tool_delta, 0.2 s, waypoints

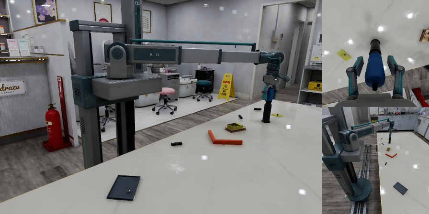R 635 276 1216, 0 100 0, -91 0 -40, 64. Base. Camera 425, 0 27 96, 100 0 0

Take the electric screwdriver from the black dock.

R500500514500500500500
